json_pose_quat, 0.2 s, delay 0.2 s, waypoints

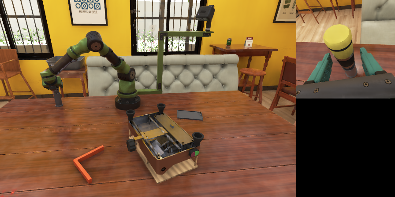R -33 -450 137, -80 -22 -56, -26 97 -1, 66. Camera 1075 -6 535, -90 12 -42, 13 99 1
{"arm": {"position": [-0.033, -0.450, 0.137], "rotation": [0.465, 0.112, -0.876, 0.064], "gripper": 0.066}}

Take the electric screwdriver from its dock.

{"arm": {"position": [-0.035, -0.451, 0.135], "rotation": [0.462, 0.112, -0.878, 0.060], "gripper": 0.026}}
